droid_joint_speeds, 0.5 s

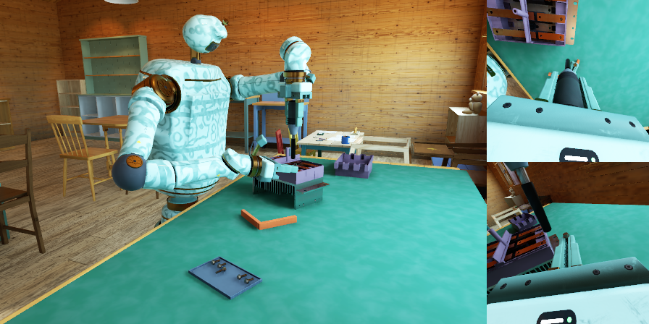R joints 36 54 -59 126 -5 -22 67, 489 -92 161, 70 69 -17, 70 -71 0, 4. L joints 105 -3 -73 74 142 -137 5, 480 -62 306, 0 0 -100, 82 -57 0, 37. Torso joints 277. Base. Camera 800 -1143 445, -41 88 -23, 91 41 -1

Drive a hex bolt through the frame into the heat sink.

[0.04, -0.04, -0.03, -0.04, 0.03, -0.01, -0.02, 1.00, 0.00, 0.00, 0.00, 0.00, 0.00, 0.00, 0.00, 0.76, 0.000, 0.000, 0.000, 0.000]
